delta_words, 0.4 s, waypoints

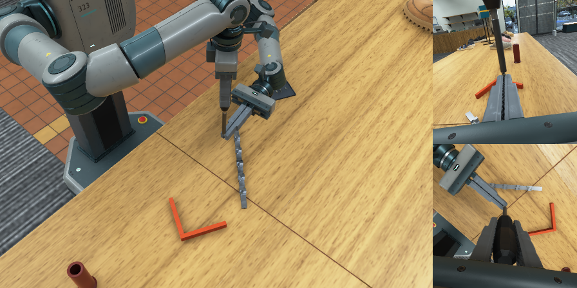R 25 711 699, -1 100 -1, -3 -1 -100, 29. L 33 871 708, -58 12 -81, -81 0 58, 2. Base. Camera 1020, 0 79 61, 100 0 0

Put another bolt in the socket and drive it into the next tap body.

R right 1 down 1 close 9 L up 2 away 1 close 2 B500500500
